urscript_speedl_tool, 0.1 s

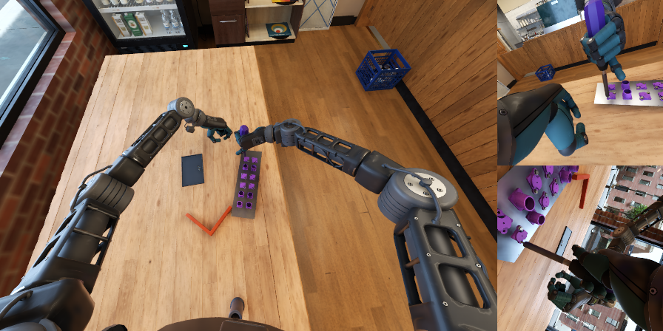R -51 569 401, -66 32 68, -70 5 -71, 0, tips 66 95 79, 21 30 72, 5 27 64, -12 29 63. L -118 652 419, 11 97 -23, -91 0 -42, 3, tips 17 -34 106, 18 -61 108, 7 -43 74, -10 -40 66. Base. Head 7 66. Camera 713, 0 91 41, 100 0 0

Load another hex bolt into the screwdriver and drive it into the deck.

speedl(in_tool([0.001, 0.008, -0.002, 0.00, 0.00, 0.00]), a=5) # right
rq_move(255) # right
set_thumb([0.000, 0.000, 0.000]) # right
set_index([0.000, 0.000, 0.000]) # right
set_middle([0.000, 0.000, 0.000]) # right
set_ring([0.000, 0.000, 0.000]) # right
speedl(in_tool([0.000, 0.000, 0.000, 0.00, 0.00, 0.00]), a=5) # left
rq_move(247) # left
set_thumb([0.000, 0.000, 0.000]) # left
set_index([0.000, 0.000, 0.000]) # left
set_middle([0.000, 0.000, 0.000]) # left
set_ring([0.000, 0.000, 0.000]) # left
set_base([0.000, 0.000, 0.00])
set_head([0.00, 0.00])
